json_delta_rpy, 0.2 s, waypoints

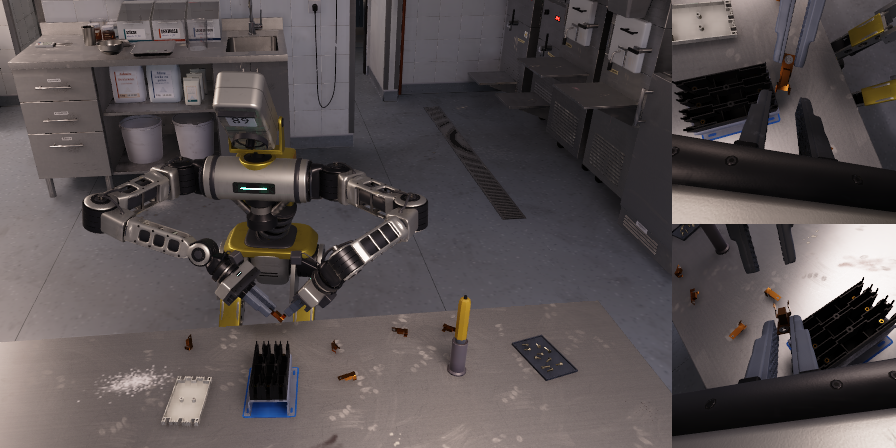R 448 95 942, 28 79 -55, 94 -34 0, 13. L 471 161 970, -22 -60 -77, -94 34 0, 26. Base. Camera 1653 369 1864, -87 -8 -49, -9 100 0

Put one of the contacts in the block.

{"right": {"grip": 0.08}, "left": {"position": {"x": -2.8, "y": -9.0, "z": -10.0}, "rotation": {"roll": 0.0, "pitch": 0.0, "yaw": 0.5}}}
